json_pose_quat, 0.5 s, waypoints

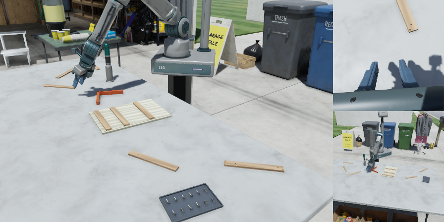R 407 -453 68, -14 -52 -84, -97 25 0, 37. Base. Camera 1607 222 556, -88 -16 -44, -18 98 0
{"arm": {"position": [0.407, -0.453, 0.068], "rotation": [0.222, 0.587, -0.760, 0.170], "gripper": 0.037}, "base": [0.000, 0.000, 0.000]}

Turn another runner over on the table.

{"arm": {"position": [0.328, -0.519, 0.060], "rotation": [0.266, 0.639, -0.676, 0.253], "gripper": 0.041}}
